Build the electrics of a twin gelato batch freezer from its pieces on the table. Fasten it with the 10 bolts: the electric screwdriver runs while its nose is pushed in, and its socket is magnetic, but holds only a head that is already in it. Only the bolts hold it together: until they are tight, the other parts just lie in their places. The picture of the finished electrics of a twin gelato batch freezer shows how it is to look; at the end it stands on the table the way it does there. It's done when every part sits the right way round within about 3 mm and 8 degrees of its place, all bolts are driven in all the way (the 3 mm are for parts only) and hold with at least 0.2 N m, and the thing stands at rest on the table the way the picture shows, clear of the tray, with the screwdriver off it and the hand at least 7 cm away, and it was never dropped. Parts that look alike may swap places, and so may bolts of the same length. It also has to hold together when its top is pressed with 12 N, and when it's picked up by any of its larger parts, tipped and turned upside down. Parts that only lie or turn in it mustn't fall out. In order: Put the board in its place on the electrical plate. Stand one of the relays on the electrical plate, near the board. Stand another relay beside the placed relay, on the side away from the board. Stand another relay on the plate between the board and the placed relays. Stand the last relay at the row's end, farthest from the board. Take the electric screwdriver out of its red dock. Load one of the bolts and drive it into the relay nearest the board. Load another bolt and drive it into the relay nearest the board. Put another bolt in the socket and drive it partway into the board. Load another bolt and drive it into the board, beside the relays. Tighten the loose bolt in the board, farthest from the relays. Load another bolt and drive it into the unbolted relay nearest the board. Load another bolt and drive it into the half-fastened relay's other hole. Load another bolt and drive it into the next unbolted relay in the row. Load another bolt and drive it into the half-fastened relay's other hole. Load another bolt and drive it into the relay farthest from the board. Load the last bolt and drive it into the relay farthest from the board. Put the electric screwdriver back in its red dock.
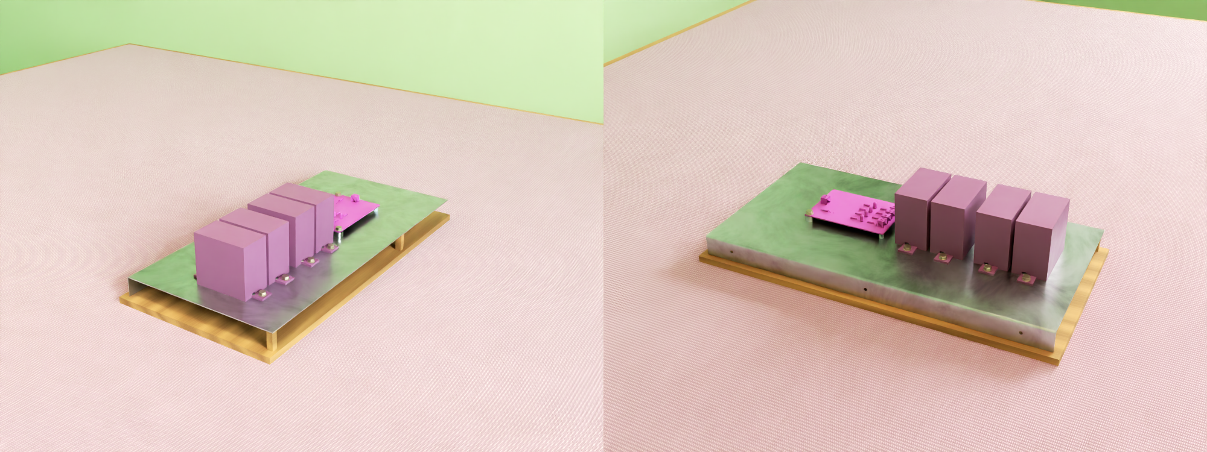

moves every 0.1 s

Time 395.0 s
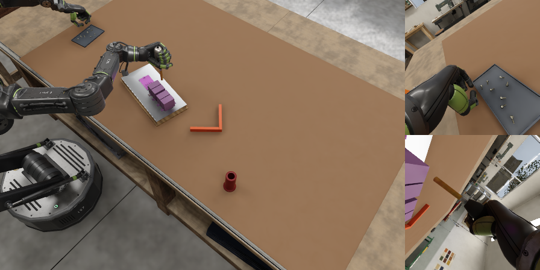C557 R460727476585511449550513586000t536564603i519535572m505534572r491530567l480529565e399697408 L335773595517598488428504431000t517465606i518442608m506457574r490460566l478461559e236715561

L500500498500499500500
L500501498500497500500
Rm501508482 L501501497500495500500
Rl499511483 L501502496500495500500
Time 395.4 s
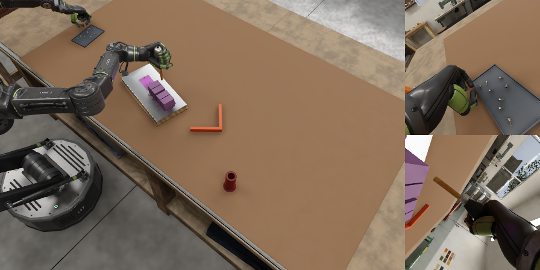C557 R460727476585511449550513586000t536564603i519535572m505534572r491530567l480529565e399697408 L335773595518598489431504428000t517465606i518442608m506457574r490460566l478461559e237715561

L501503496500494500500
Rt498510493 L501503496500493500500
L502503497501494499500
L502503497501495499500
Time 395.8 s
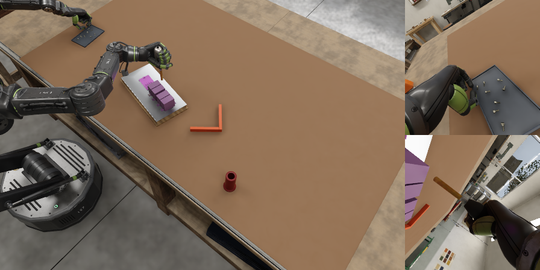C557 R460727476585511449550513586000t537565602i520535572m506534572r491530567l480529565e399697408 L336775593519598491438505421000t517465606i518442608m506457574r490460566l478461559e238716560

L500503498500496500500
L500502499500497500500
Rm500508483 L500502499
L499502499
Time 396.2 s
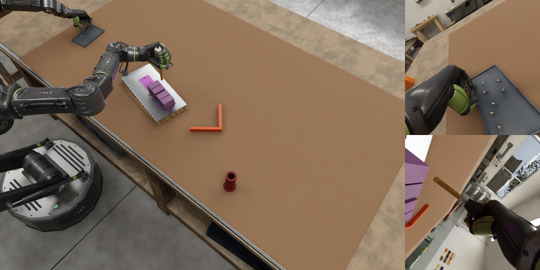C557 R460727476585511449550513586000t537565602i520535572m506534572r491530567l480529565e399697408 L337776593520598492441505419000t517464606i518442608m506457574r490460566l478461559e239717560

L499503500
Rt497510494 L499499500
hold
hold
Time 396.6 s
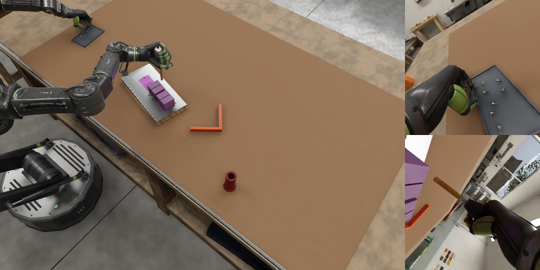C557 R460727476585511449550513586000t536564603i520535572m506534572r491530567l480529565e399697408 L337776593519598492441505419000t517464606i518442608m506457574r490460566l478461559e239717560

Rl499510483
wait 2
L500500499t500501501
L501501498
L503502497
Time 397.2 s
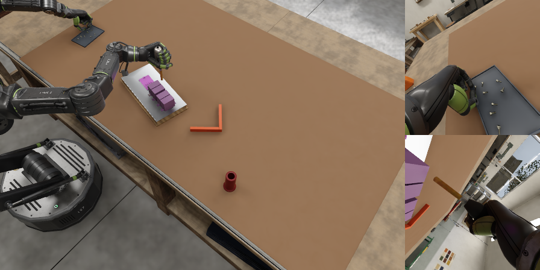C557 R460727476585511449550513586000t536564603i520535572m506534572r491530567l480529565e399697408 L337776593520598492441505419000t517464606i518442608m506457574r490460566l478461559e239717560

L503502496
L503501495
Rm499507482 L502499495500500500500
L501499495
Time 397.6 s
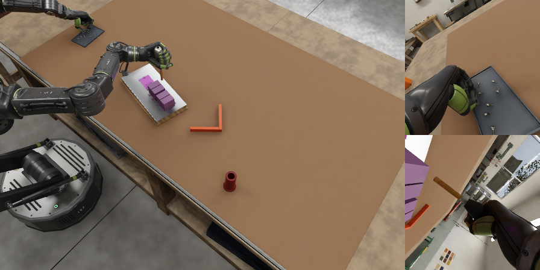C557 R460727476585511449550513586000t536564603i520535572m505534572r491530567l480529565e399697408 L339777591519598491441505419000t517465607i518442608m506457574r490460566l478461559e240717560

hold
Rl498510483 L499499498
Lt501500500
Rm500508482 L498499499
hold
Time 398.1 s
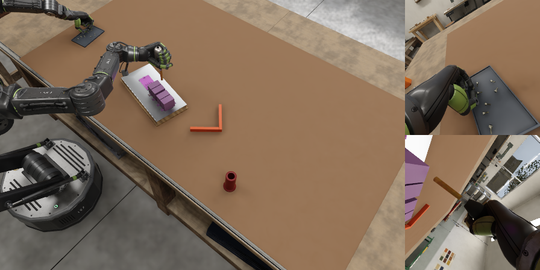C557 R460727476585511449550513586000t536564603i520535572m505534572r491530567l479529565e399697408 L339777590519598491441505419000t518465607i518442608m506457574r490460566l478461559e240718560

Rl499510483 Lt499500500
Lt499500500
L499500499
L498502499
L498503498
Rm501508483 L498502499
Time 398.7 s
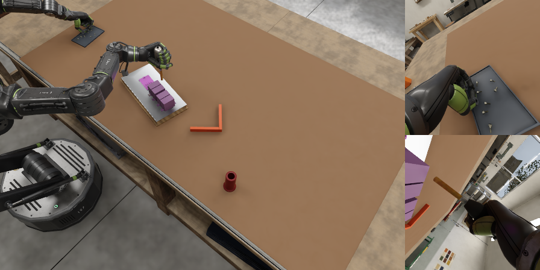C557 R460727476585511449550513586000t536564603i520535572m505534572r491530567l480529565e399697408 L339778590520598492441505419000t517464606i518442608m506457574r490460566l478461559e240718560

hold
hold
Lt500498501i500504500
Lt500497501
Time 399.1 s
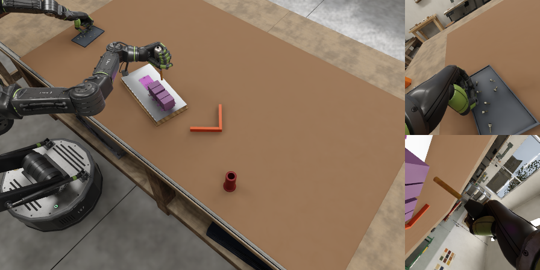C557 R460727476585511449550513586000t536564603i520535572m506534572r491530567l480529565e399697408 L339778590519598492441505419000t518463605i518442608m506457574r490460566l478461559e240718560

Li501505500
Li501505500
Rl499511483 Lt500502501i500501500
Lt500499499i500502498m500500499r500500499
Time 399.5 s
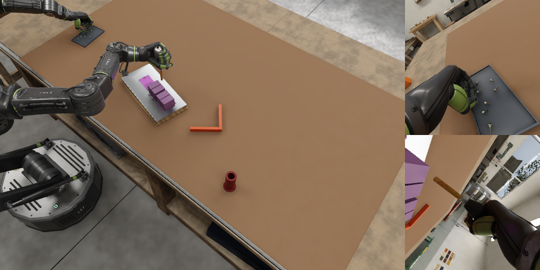C557 R460727476585511449550513586000t536564603i520535572m506534572r491530567l480529565e399697408 L339778590519598492441505419000t518461606i519447608m506457574r490460566l478461559e240718560

Rm500507482 Lt500497498i500503497m500500497r500500497l501500497
Lt500496499i501504498
Lm500500497r500500497
Lm500500497r500500497l501499498
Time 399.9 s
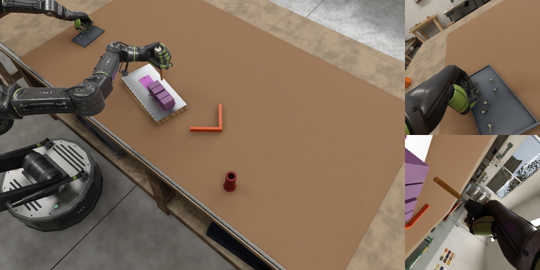C557 R460727476585511449550513586000t536564603i520535572m506534572r491530567l480529565e399697408 L339778590519598492441505419000t518460605i519447607m506457571r490460563l479461556e240718560

Lm500500497r500500497l501499498
Ri502508483r499510483 Lm500500497r500500497l500500498
Lm500500497r500500497l500500498
Lm500500497l500500498
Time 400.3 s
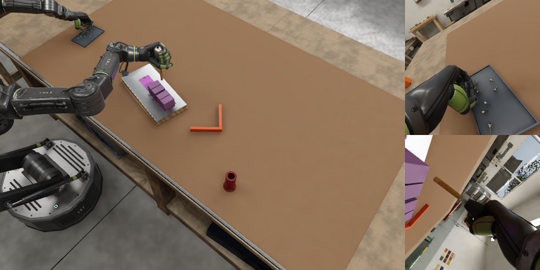C557 R460727476585511449550513586000t536564603i520535572m506534572r491530568l480529565e399697408 L339778590519598492441505419000t518460605i520447608m506457567r490460559l479460554e240718560

Rl499510483 Lm500500497r500499498l500499498
R497497501501500501500 Lt500496498i500504498
R493496505503499503500 L499498499m500499498r500499499l500499499
R488495510506498505500 L500493497499500500500r500499499l500499499
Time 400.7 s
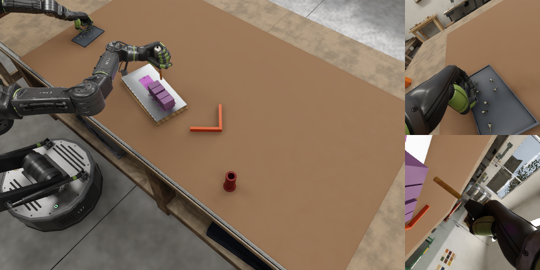C557 R459727477585513450549512586000t536564603i520535572m506534572r491530568l480529565e399697408 L339778590519598492441505419000t518460605i519447608m506456564r490459557l479459552e240718560

R481494514509498508500m499508483 L503485494497501500500t501496498m500499499
R476494517511498510500 L507477488495501499500r499499499
R472496522513497511500 L511473480492501499500r499499499
R470500525514496512500t497510493 L515471474490502499500r500499499
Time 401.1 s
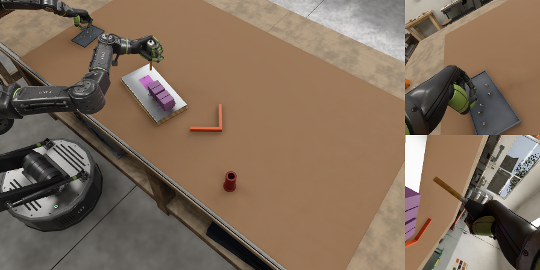C557 R450726485584532456544505589000t536564603i520535572m505534572r491530568l480529565e399696410 L342769584520597484440499420000t518460606i519448608m506455563r490458556l478458551e241715560

R468504525515496513500e500498510 L519472469488503499500r500499499e516488499
R468507525515497513500m500508483 L521471467486503499500
R469507527514497513500l498510483 L522470468486503499500
R469507529514496513500 L521471470487503499500
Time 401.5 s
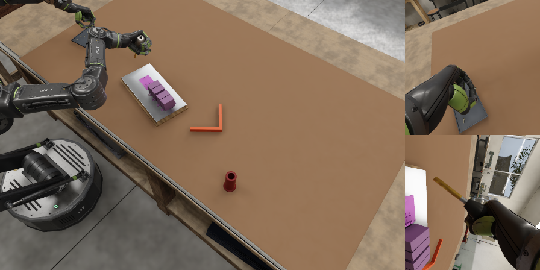C557 R437730497578555470540494592000t536565602i520535572m505534572r491530567l480529565e400696414 L351757570520591465437485424000t518460606i519448608m506455563r490457556l478458551e249710560

R468506530515496513500e500503514 L519472472488502499500
R466506530515496513500 L514475476490502499500
R465507531514496513500m501508483l499510483 L509481483493501498500
R464508532514496512500t498509494e498507518 L504490490496501499500
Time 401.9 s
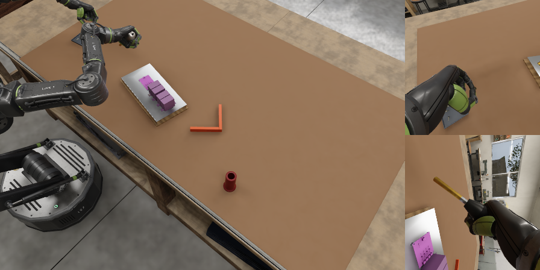C557 R422735511567573488537482591000t536565602i520535572m505534572r491530567l480529565e400698420 L358747560521585451435475429000t518460606i519448607m506455563r490457556l478458551e255707559

R464508535514497512500 Le503499499
R465508535514497512500t498509495e497509522
R465505535514496512500 Le500496500
R466511531511496511500
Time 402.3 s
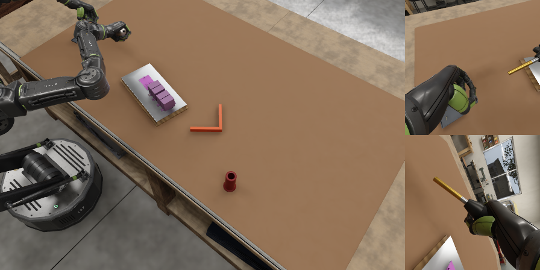C557 R406741527553585506537470588000t537565602i520535572m506534572r491530567l480529565e398702429 L358747559520584450434474429000t518460606i519448607m506455563r490457556l478458551e256708559

R469504529510497508500
R473511523507498507500
R478509518505499504500m500508483
R483508512503499502500
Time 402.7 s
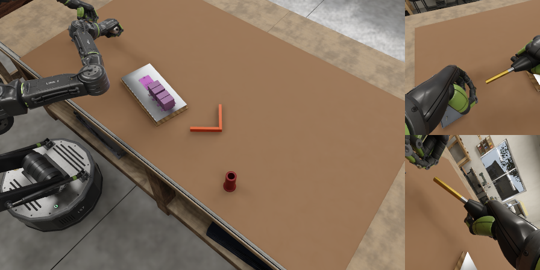C557 R395744538544588517538464586000t537564603i520535572m506534572r491530567l480529565e396707438 L359746559521584450434474429000t518460606i519448607m506455563r490457556l478458551e256707559

R488504507502500501500
R493501503501500501500l499511483
Rt497510494
L499498499
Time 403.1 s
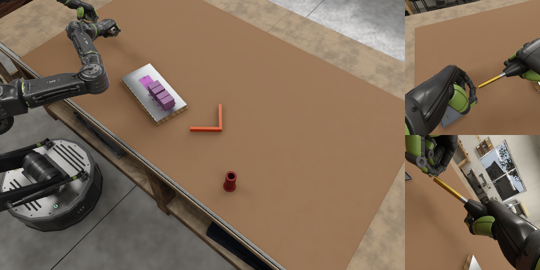C557 R391746540543588519538463585000t536564603i520535572m506534572r491530567l480529565e395708440 L358746559521584450434474429000t518460606i519448607m506455563r490457556l478458551e256707559

R499498499
hold
Lt500494497i501505497
Lt501490494i502509495m500500501r500500501l500500501
Lt502486491i503512492
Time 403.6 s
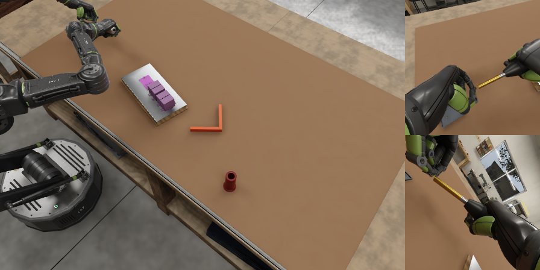C557 R391746540543588519537463585000t536564603i520535572m506534572r491530567l480529565e395708440 L358746559521584450434474429000t518460606i519448608m506455563r490458556l478458551e255707559

hold
Lt502485490i503513491r500499499
Rl499510483 Lm500500499l500500499
Rt497510493
hold
Rm499508483
hold
hold
hold
hold
Rm500508483
Rr499510482
Rl498510483
hold
Rt497509495
Rm501508483
Rl499510483
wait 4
R498498500
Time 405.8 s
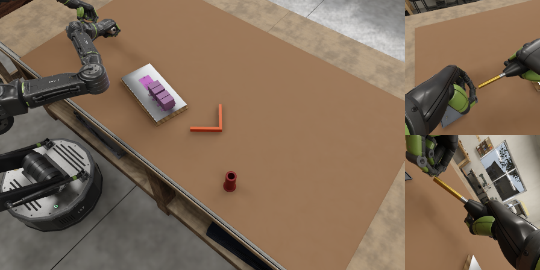C557 R391746540543588519537463585000t536564603i520535572m506534572r491530567l480529565e395708440 L358746559521584450434474429000t518460606i519448608m506455562r490457556l478458551e255707559

R497499500
R497499501t498510494
R497499501m500508483l499511483
R497499501
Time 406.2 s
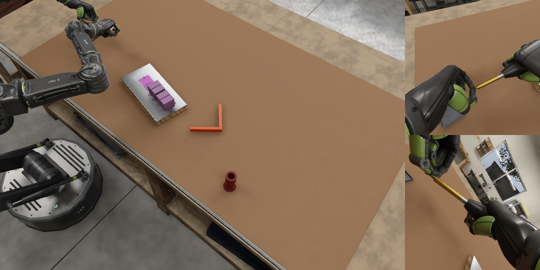C557 R390747541543588519537463585000t537564603i520535572m506534572r491530567l480529565e395708441 L358746559521584450434474429000t518460606i519448608m506455562r490457556l478458551e255707559

R497499501
R497499501
R497499501
R496500502t497510493
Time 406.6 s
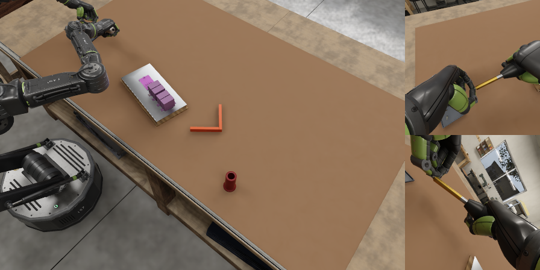C557 R390747542543588519538463585000t537564603i520535572m506534572r491530567l480529565e394709442 L358746559521584450434474429000t518460606i519448608m506455562r490457556l478458551e255707559

R495500502
R495500502
R495500502
R495500502 Li503513492
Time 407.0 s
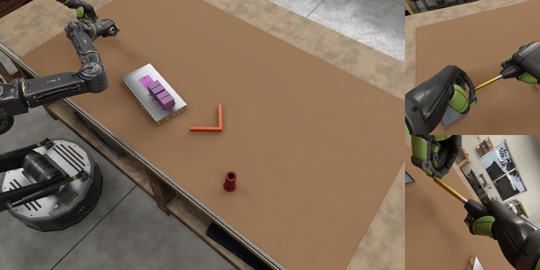C557 R389748542543588520538463585000t536565602i520535572m506534572r491530567l480529565e394709443 L358746560521584450434474429000t517460606i519448608m506455562r490457556l478458551e255707559

R495500502r500510483
R494500502l499510483 Lt503485490
R494500502 L502497496
R495500502
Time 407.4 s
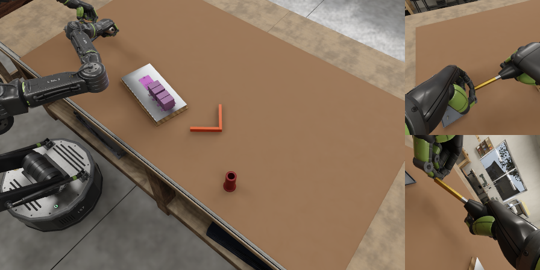C557 R389748543543588520538463585000t536565602i520535572m506534572r491530567l480529565e394710443 L358746560520584450434474429000t517460606i519448608m506455562r490457556l478458551e255707559

hold
Rr499510483 L502498496
hold
hold
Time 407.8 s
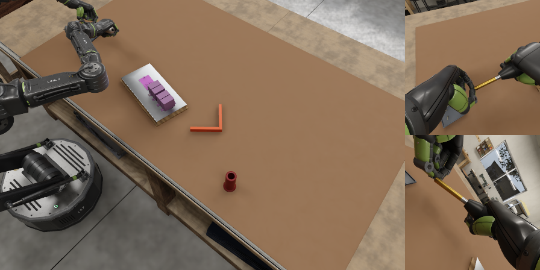C557 R389748543543588520538463585000t536565602i520535572m505534572r491530567l480529565e394710443 L358747560520584450434474429000t517460606i519448608m506455562r490457556l478458551e255707559

hold
L502496495
L502497495
Li503512492
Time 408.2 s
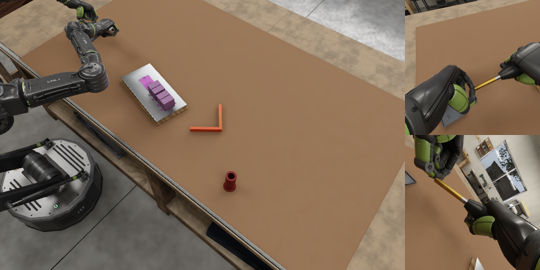C557 R389748543543588520538463585000t536565602i520535572m505534572r491530567l480529565e394710443 L358747560520584450435474429000t517459606i519448608m506455562r490457556l478458551e255707559

Lt502489493i502509495
R497498500l498510483 Lt502492495i501506497
R498498499 Lt502493496i501505498
R499497498 Lt502494496i501504498
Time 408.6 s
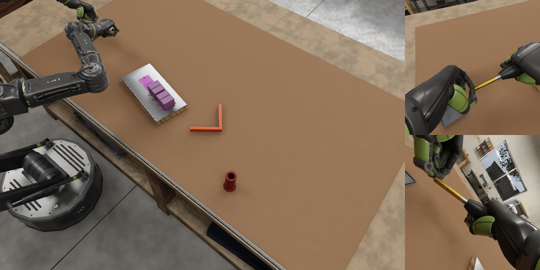C557 R389748543543588520538463585000t536565602i520535572m505534572r491530567l479529565e394710443 L358746560521584450434474429000t517460606i519448608m506455562r490457556l478458551e255707559

R500497498 Lt502495497i501503499
R500497498l499510483 Lt501496497
R501496497m500508483 Li500502499m500500501r500500501l501500501
R503495496 Lt501497498m500500502r500501502
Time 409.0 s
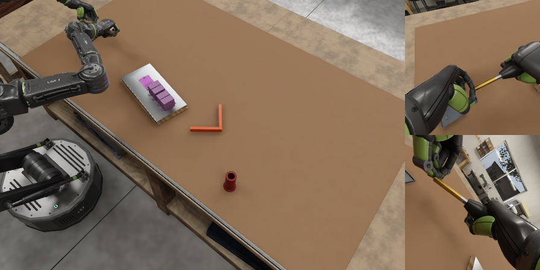C557 R390747542543588520537463585000t536565602i520535572m505534572r491530567l480529565e394710442 L359746559521584450434474429000t518460606i519448608m506455563r490457556l478458551e256707559

R504495495 Lm500500503l501501502
R505495494 Lr500501502
R504496495 Lt500497498m500500502
R502497497 Lt499499500i500503498l500500501
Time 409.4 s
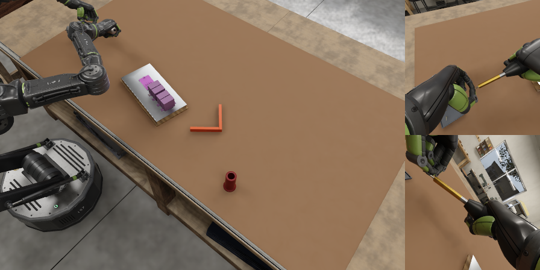C557 R392746540543588519537463585000t536565602i520535572m505534572r491530567l480529565e395709440 L359746559521584450434474429000t518459605i519448608m506456566r490458559l479459553e256707559

R500497498 Lm500500502r500500501
Rl499511483e500496501 Ll500500501
R499498499
Lm500500501r500501501
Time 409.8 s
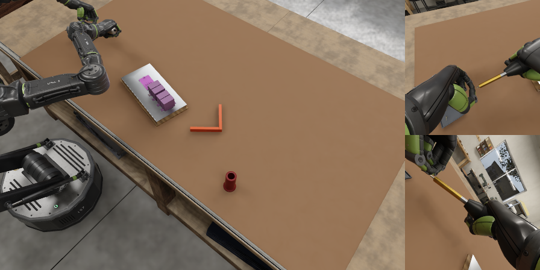C557 R392746540543588519537463585000t536565602i520535572m505534572r491530567l480529565e395708440 L359747559520584450434474429000t518459605i519448608m507456567r490458559l478459554e256708559

hold
hold
Ll501501501
hold
hold
Rr499510483
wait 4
Rl499510483
hold
hold
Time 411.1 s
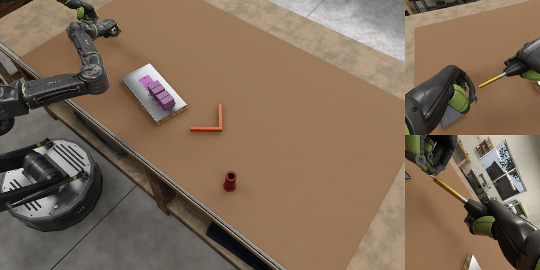C557 R392746540543588519537463585000t536565602i520535572m505534572r491530567l480529565e395708440 L359746559521584450434474429000t518459605i519448608m507456568r490459560l479460555e256708559

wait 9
Rl498510483
hold
hold
hold
Rl499510483
hold
hold
hold
hold
hold
hold
hold
hold
Rl499511483
hold
hold
hold
hold
hold
hold
hold
hold
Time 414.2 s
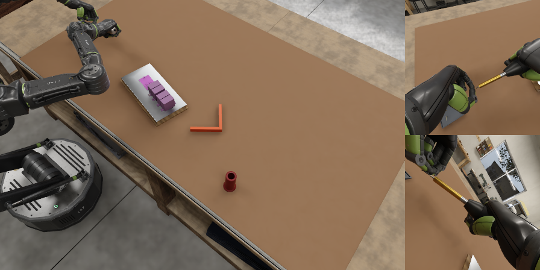C557 R392746540543588519537463585000t536565602i520535572m505534572r491530567l480529565e395708440 L359746559521584450434474429000t518459605i519448608m507456568r490459560l479460555e256708559

hold
hold
hold
Rr498510483
hold
Rl499510483
hold
Rr499510483
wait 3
R500497498 L498500501501499500500t500496498i501505497
R502496496 L497502503502497501500t501492496i502509495m500500499r500499499l500499499
R507494492498500498500 L494504507503494503500t501490494i502511493m500500498r500499498l500499498
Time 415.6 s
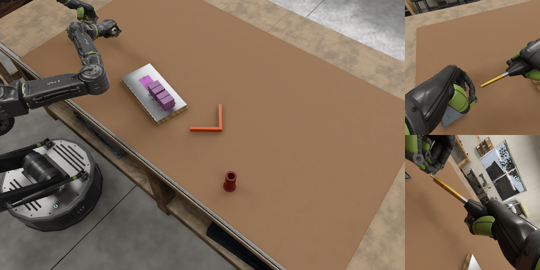C557 R392746540543588519537463585000t536565602i520535572m505534572r491530567l480529565e396708439 L358747559521585451435475428000t518459605i519449608m507456568r490459560l479460555e255708559

R513491487496500496500 L492507510505491505500
R518488480494500493500r500510483 L490509513506488505500t501491495i502508494
R522486474491500490500l498510483 L488511515507486506500t500497498i500501497m500501503r500501503l501501502
R524485471489501487500e504485483 L487511516508486506500t500504500i499494499m500502505r500501505l501502503
